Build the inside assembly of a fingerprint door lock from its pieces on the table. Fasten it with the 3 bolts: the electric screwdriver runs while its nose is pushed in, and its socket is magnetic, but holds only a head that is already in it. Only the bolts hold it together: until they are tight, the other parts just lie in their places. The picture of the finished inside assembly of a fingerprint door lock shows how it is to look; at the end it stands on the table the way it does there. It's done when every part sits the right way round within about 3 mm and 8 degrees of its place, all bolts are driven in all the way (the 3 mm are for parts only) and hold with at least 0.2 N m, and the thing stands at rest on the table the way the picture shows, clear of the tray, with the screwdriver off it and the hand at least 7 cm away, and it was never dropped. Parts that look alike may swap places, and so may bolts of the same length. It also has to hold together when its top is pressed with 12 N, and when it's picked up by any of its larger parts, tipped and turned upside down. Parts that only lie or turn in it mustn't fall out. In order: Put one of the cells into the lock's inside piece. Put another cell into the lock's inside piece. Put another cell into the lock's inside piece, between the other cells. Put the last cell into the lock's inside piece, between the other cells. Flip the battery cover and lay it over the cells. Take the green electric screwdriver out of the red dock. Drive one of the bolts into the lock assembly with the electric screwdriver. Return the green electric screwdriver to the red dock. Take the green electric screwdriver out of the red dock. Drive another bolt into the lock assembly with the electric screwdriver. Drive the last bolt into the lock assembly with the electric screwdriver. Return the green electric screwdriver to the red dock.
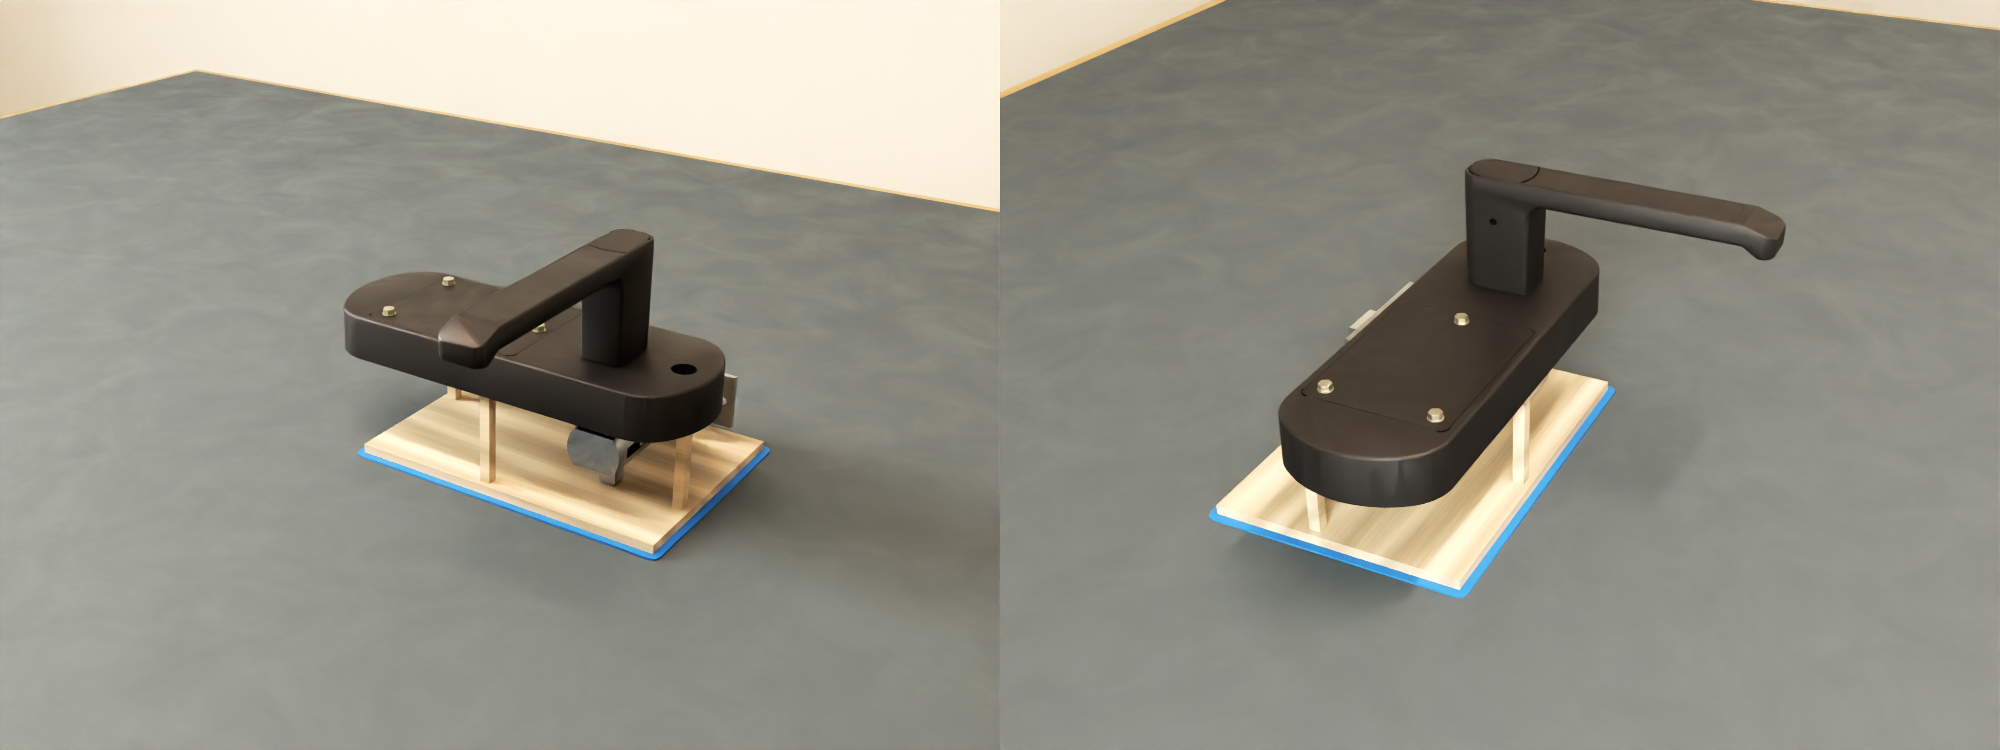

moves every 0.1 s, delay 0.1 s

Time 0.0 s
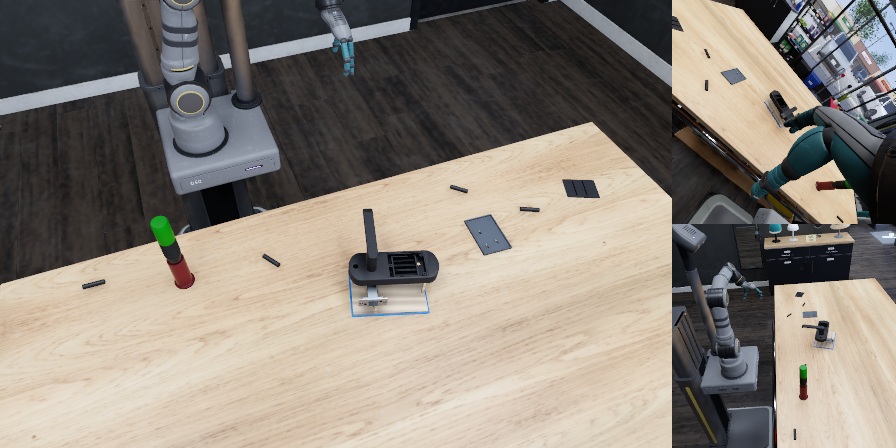C552 R504673513500600499536499407080t513490603i518589604m503589605e419626510

R499499499
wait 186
Ri499500500m500493500
Ri497500500m500475495
Ri496500500m501455478
Ri496500500m502456461
Rm501474464
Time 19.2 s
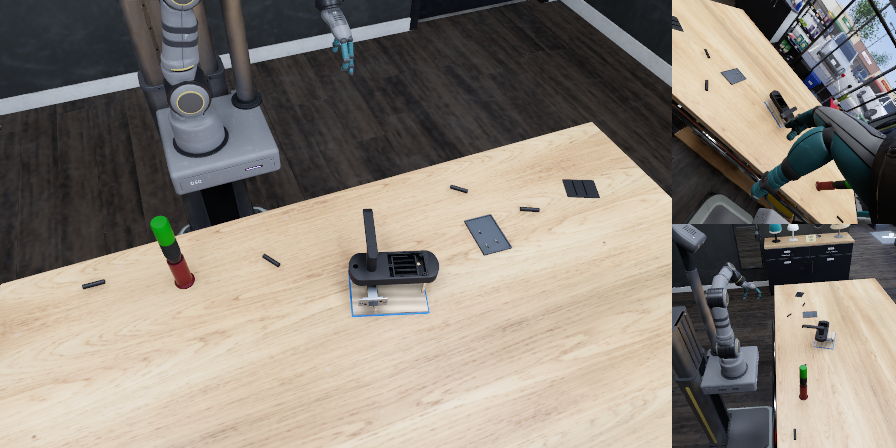C552 R504673513500600499536499407073t513490603i515589604m504563599e419626510

Rm500492482
Rm501498492
hold
hold
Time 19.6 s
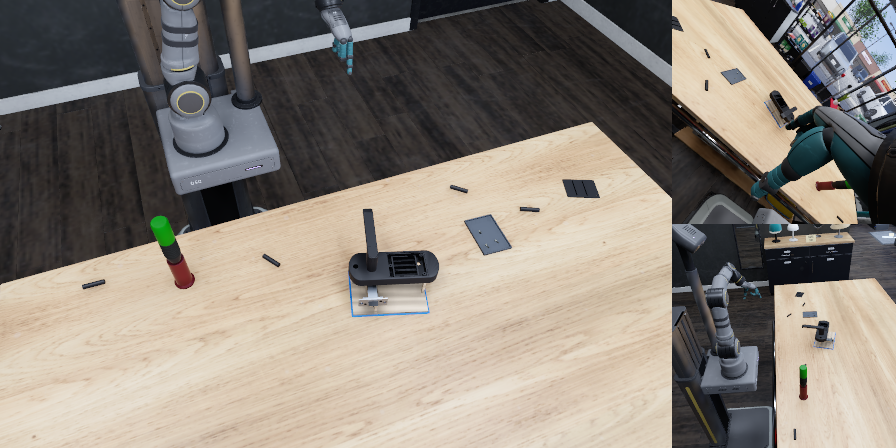C552 R504673513500600499536499407060t513490603i513588604m505537566e419626510

Rm500500499
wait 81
R499500498t500501501i500498501
R497502495500501500500t500507501i500493501
R494505491500502501500t500511501i500488501
R489511483500506503500t500512501i500488500
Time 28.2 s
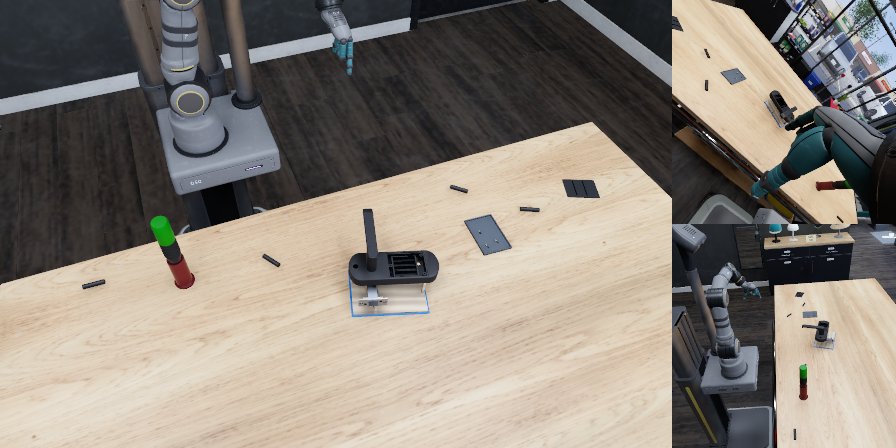C552 R503673513500600499536499407057t513491604i513585605m505536563e419626510

R483518475501510505500i500489500
R477526465501514506500t500506499i500489500
R472531459500517507500t500504498i500488500
R470534456500518508500t500508499i500489500
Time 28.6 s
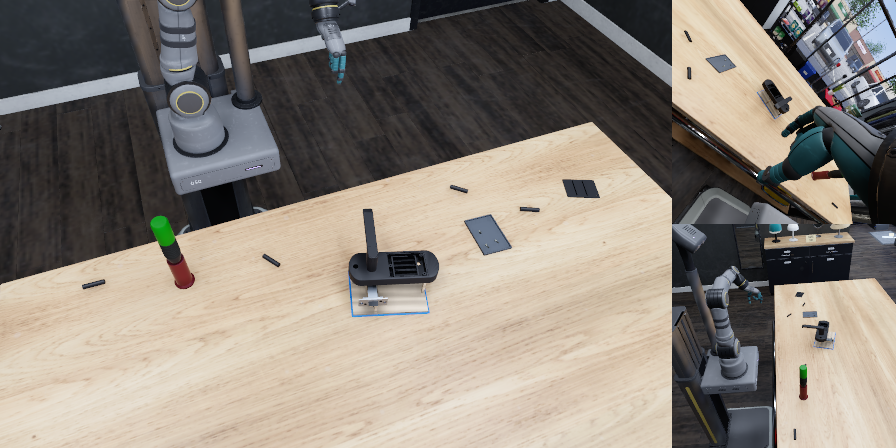C552 R498679505495600500526501404037t513504605i513570606m505536563e417625508

R469536455500519509500t500510500i500495500
R469536454501519508500t500511500i500495500
R468536455500519508500t500511500
R467536455500518507500t500503500i500493499m500500499
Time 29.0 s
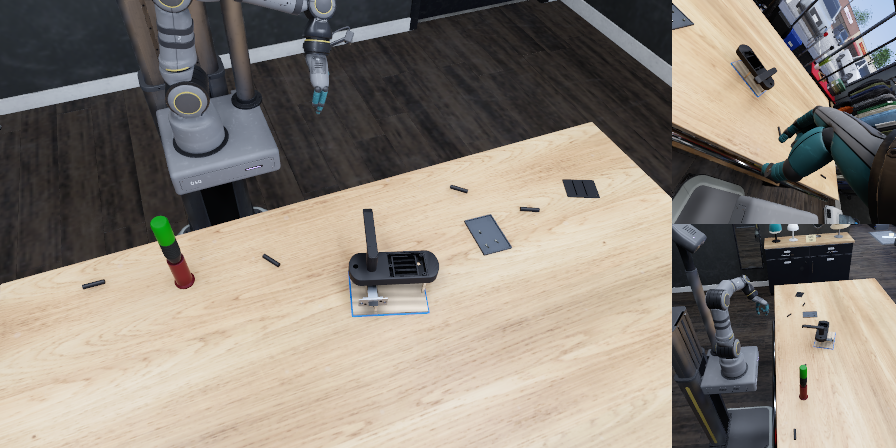C552 R488691490485599502504503400022t513513605i513560606m505536563e416625507

R467537456500517507500t501512497i502484495m500500498
R467537456500517506500t501521494i503477492m500500497
R467536456501516506500t501517495i502485494m500500497
R467536456500516505500t499495502i498513504m500500502
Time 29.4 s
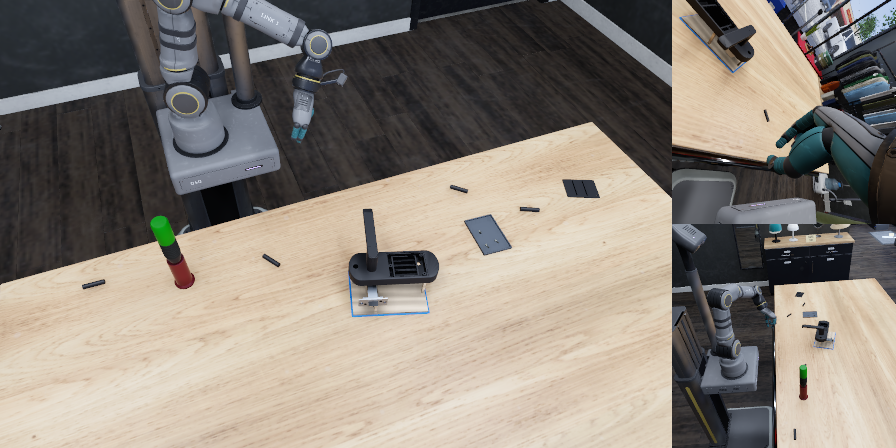C552 R477704476478597507482503402001t514527602i514544602m505536561e419625505

R467537457500515505500m500500502
R467538457500514504500
R467538458501513504500m500500501
R467539458501512503500
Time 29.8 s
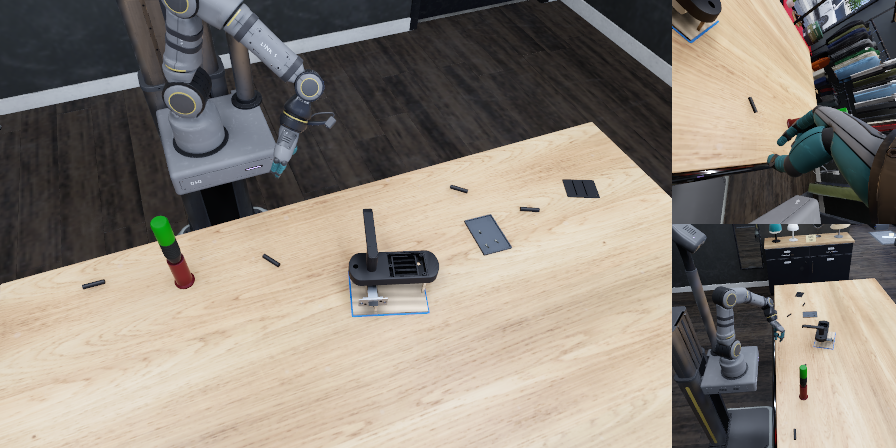C552 R465717461474596512464502407010t513523604i513555605m505536562e425627503

R467539458500512503500
R468539459500510503500e534516484
R471539461500509502500
R474535466500507502500
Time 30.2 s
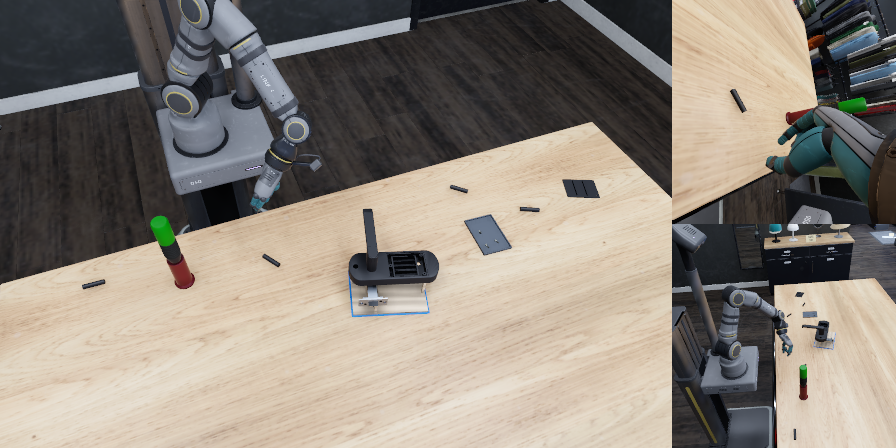C552 R454731447472594517451501413012t513522604i513556605m505536563e436631497

R479530471500505501500
R484521479500503500500
R490514486
R494507493
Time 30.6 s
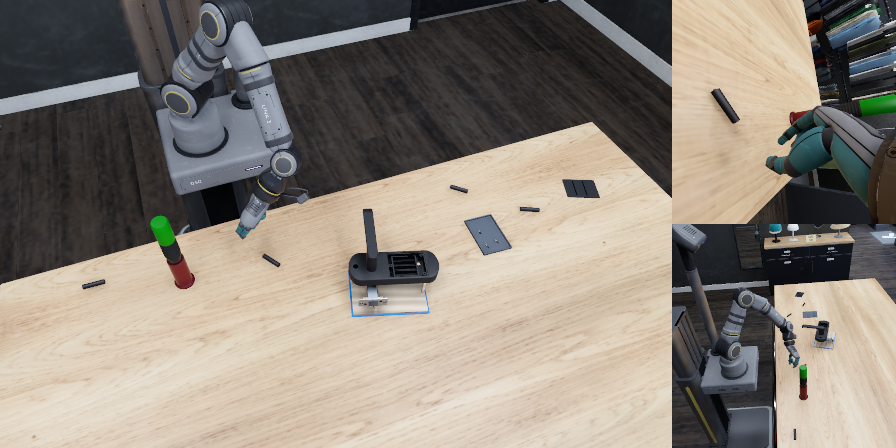C552 R447742436471594520444500417012t513522604i513556605m505536563e445637491

R497503497499500500500
hold
hold
hold
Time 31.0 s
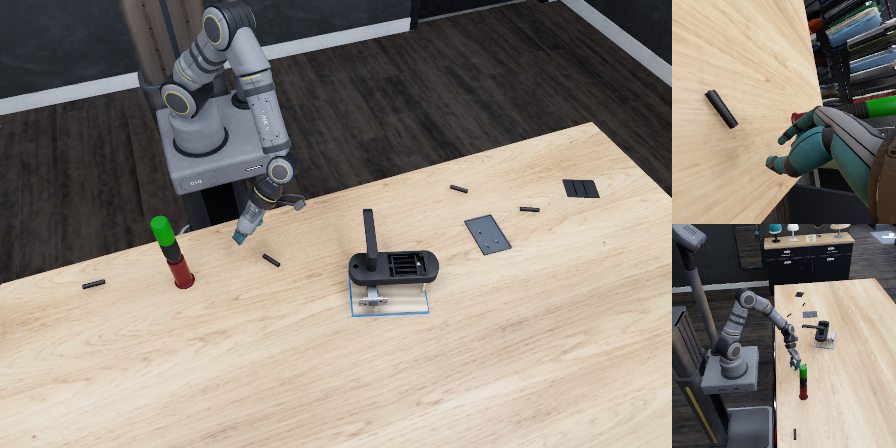C552 R445744435471594519444500417012t513522604i513556605m505536563e446638490

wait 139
R501500499
R504499497499500498500
R508499494496500495500
R514499491493500490500
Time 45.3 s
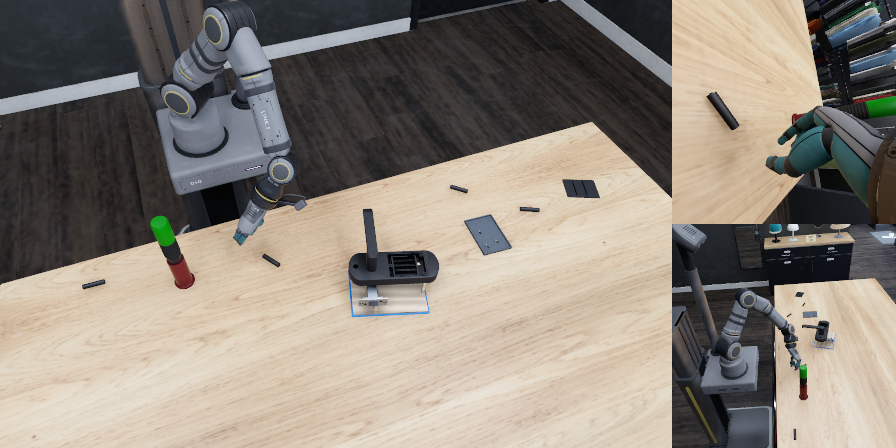C552 R446744434473594518444500417012t513522604i513556605m505536563e446638490

R519501488490500486500
R522506486488501483500
R520512486488501483500
R515517490491500487500
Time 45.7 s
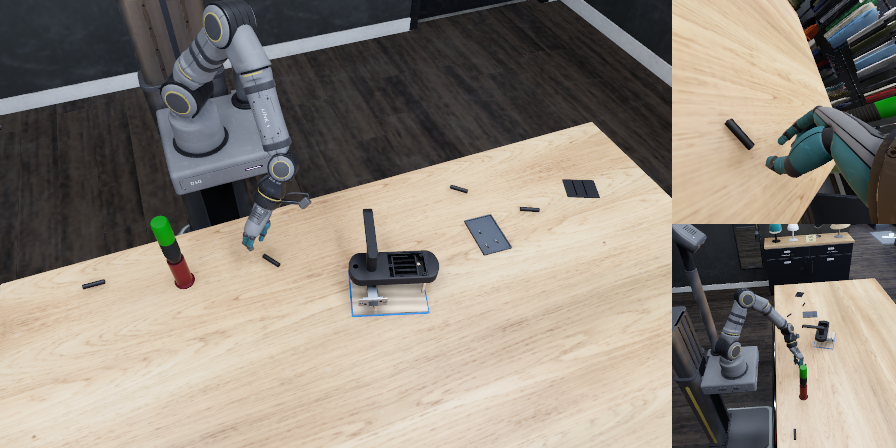C552 R453745430488599507443499418012t513522604i513556605m505536563e446638491

R510519493494500491500
R505518496497500495500
R502515498
R500510499
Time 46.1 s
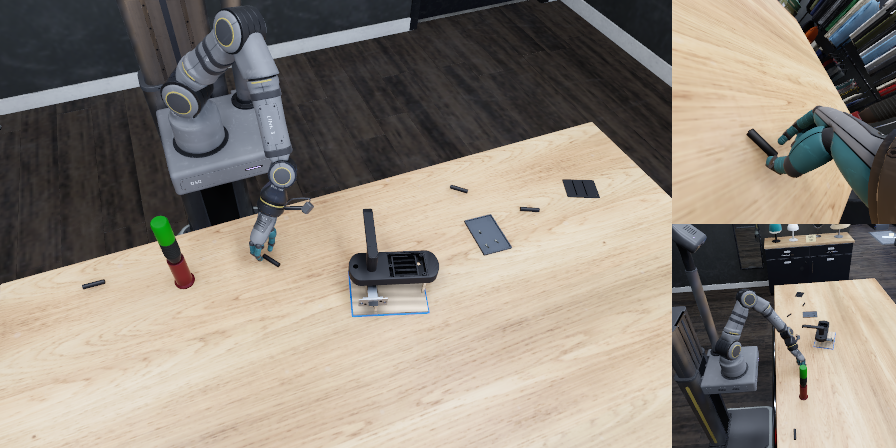C552 R457752427499600500443499418012t513522604i513556605m505536563e451642492

R500506499
hold
hold
hold
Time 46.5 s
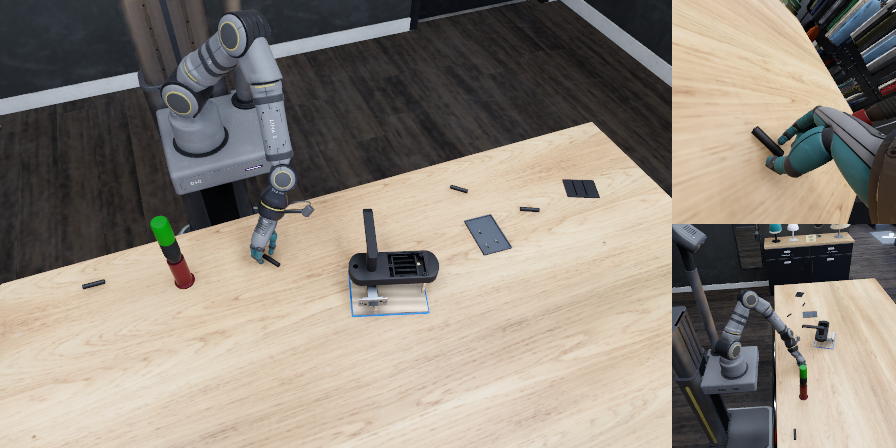C552 R457754427499600500443499418012t513522604i513557605m505536563e453644491

Ri500501500
hold
hold
hold
hold
Ri500501500
hold
hold
hold
hold
hold
hold
hold
hold
hold
hold
hold
hold
hold
hold
hold
hold
hold
hold
Ri500499500
hold
hold
hold
Ri500501500
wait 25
Rt500502500i500498500
Rt500505500i500495500
hold
R499499500t500504500i500495500
Rt500504500i500495500
Rt500504500i500495500
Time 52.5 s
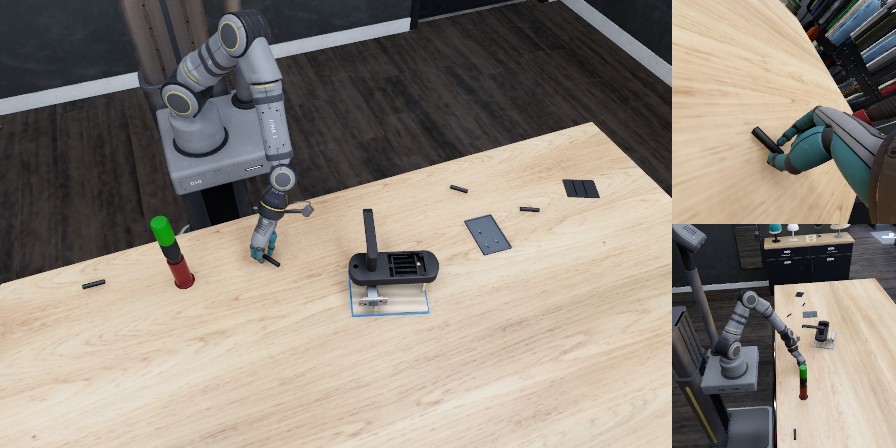C552 R457754427499600500443499418006t513526604i513553605m505536563e453643491

Rt500504500i501494500
Rt500501500i500498500
Rt500504499i501494498m500500499
Rt500505498m500500497
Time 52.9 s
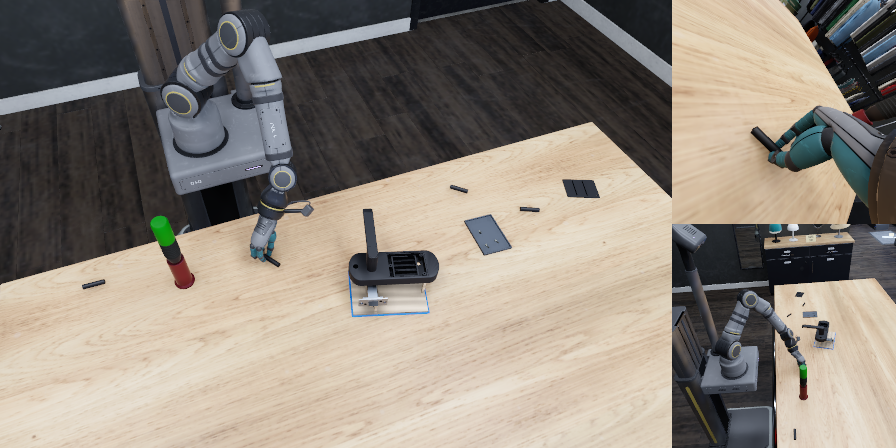C552 R457754427499600500443499418002t513528605i513550606m505536563e453643491

Rt500508498i501492498
Ri501493498m500500497
Rt501507498m500500497
hold
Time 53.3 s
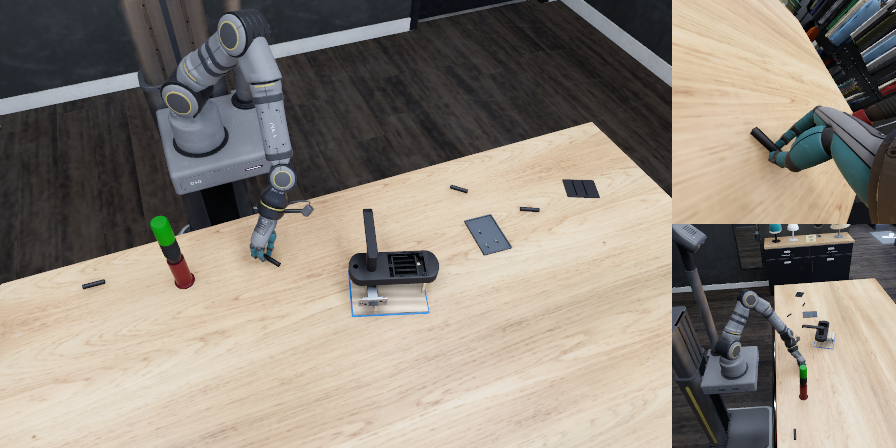C552 R457754427499600500443499418001t513529605i513549606m505537560e453643491

Rm500500497
hold
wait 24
R500497499
R501492499500500499500
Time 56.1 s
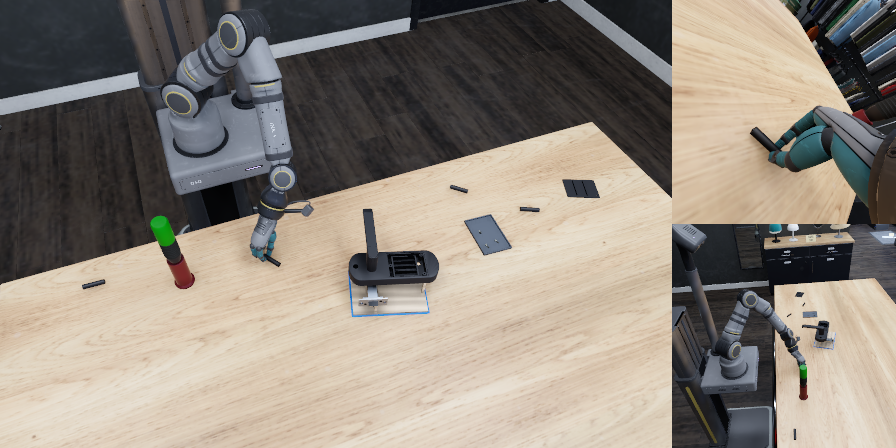C552 R457754427499600500443499418001t513529605i513548606m506537556e453643491

R506483498499499497500
R512475497499499495500
R521465494498497492500
R528459492497496491500
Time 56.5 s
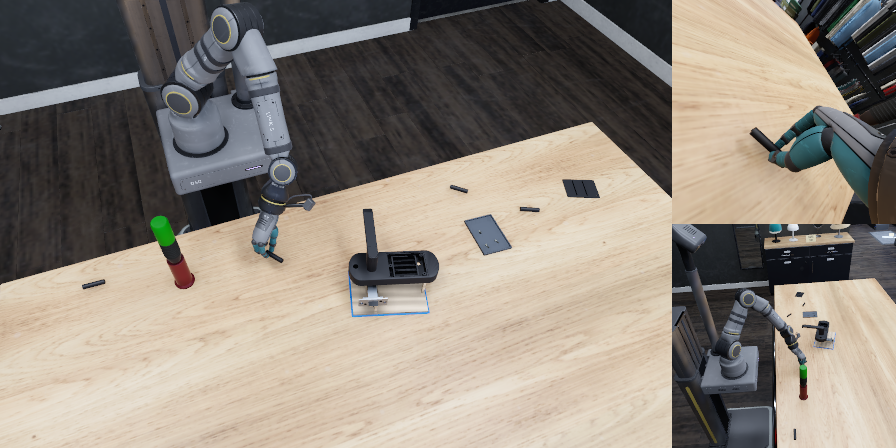C552 R460748427503600499444501417001t513529605i513548606m506537556e450640492

R534455489496493491500
R538454488495492492500
R539456487495490494500
R537461487495490497500
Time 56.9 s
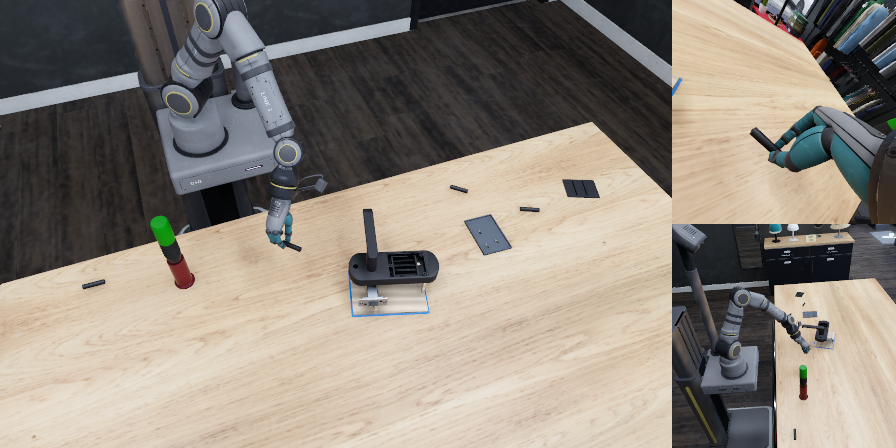C552 R472732423514599495451502413001t513529605i513548606m506537556e442634495

R529470489496492499500
R520480493497494500500
R511489496
Ri501494498
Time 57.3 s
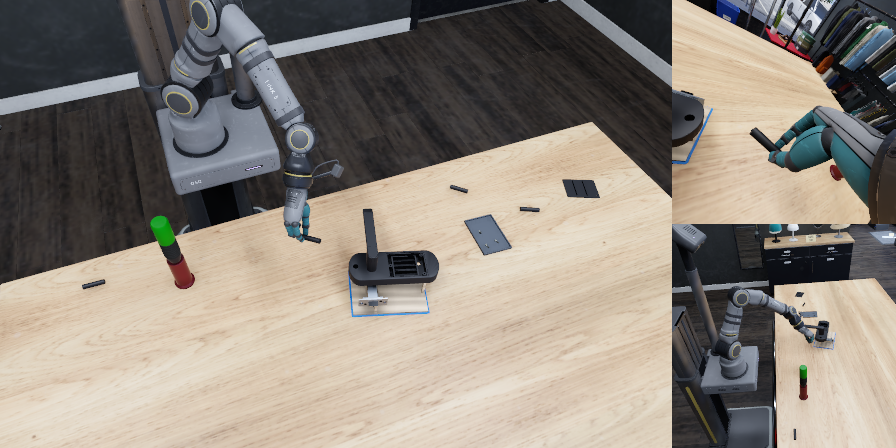C552 R482722420516598492459499409001t513529605i513548606m506537556e440633495

hold
hold
Rt502507498
hold
hold
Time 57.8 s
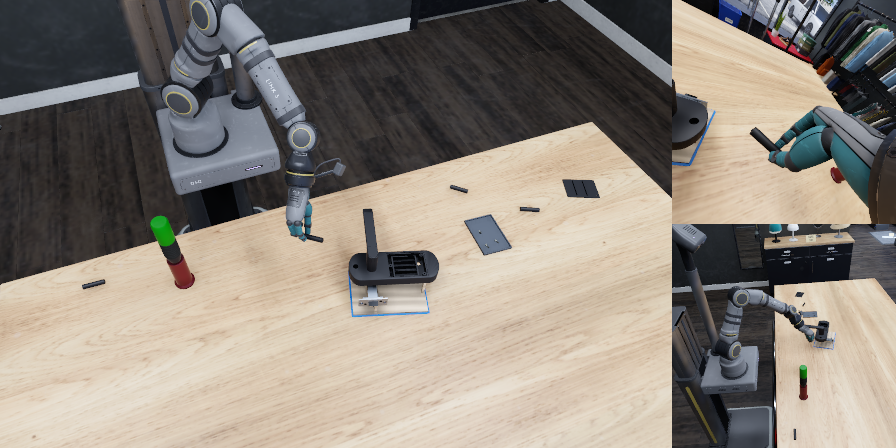C552 R483722419516598491460498408001t513529605i513548606m506537556e440633495

Rt501507498
Rt500507498
hold
B502506500
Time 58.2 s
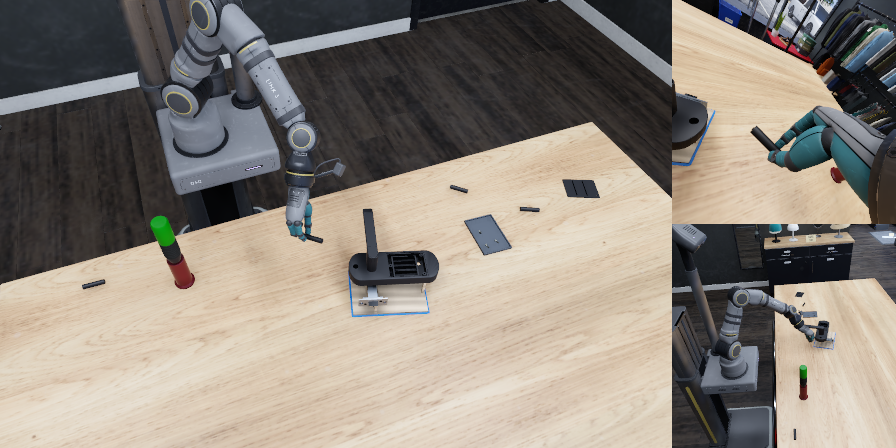C552 R483722419516598491460498408001t514529605i513548606m506537556e440633495

B507518500
B512530500
B513532500
B509524500
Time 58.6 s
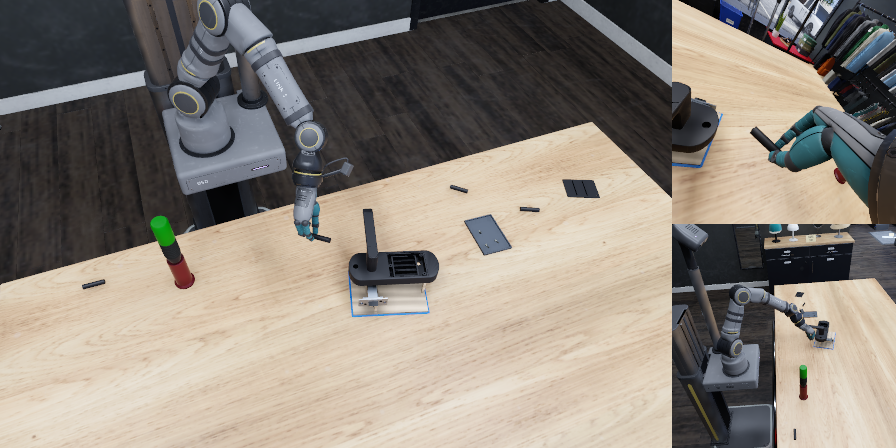C552 R490722419516598491460498408001t513529605i513548606m506537556e447633495

hold
hold
hold
hold
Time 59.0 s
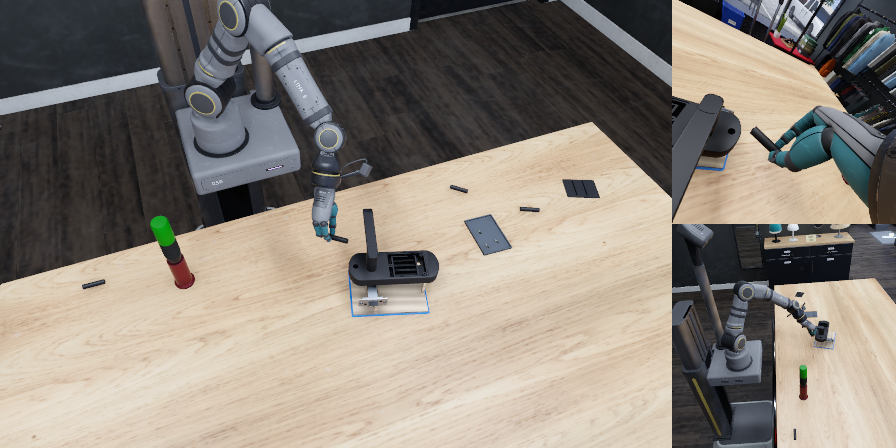C552 R496722419516598491460498408001t513529605i513548606m506537556e453633495

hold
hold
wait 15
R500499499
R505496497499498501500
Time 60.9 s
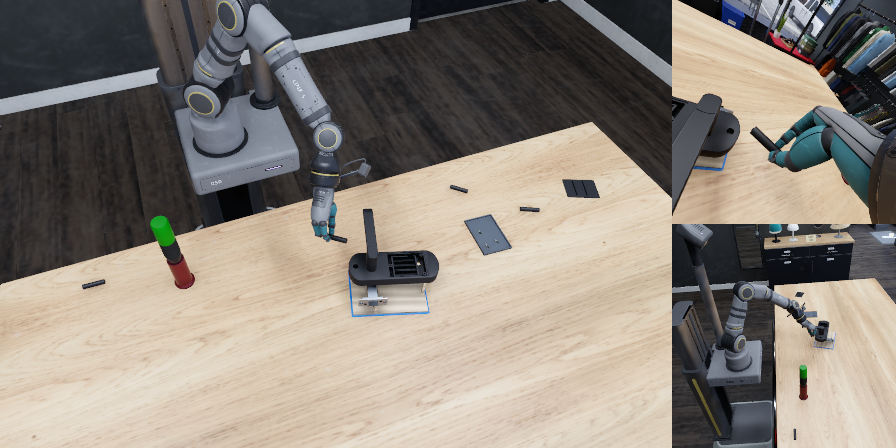C552 R496722419516598491460498408001t513529605i513548606m506537556e453633495

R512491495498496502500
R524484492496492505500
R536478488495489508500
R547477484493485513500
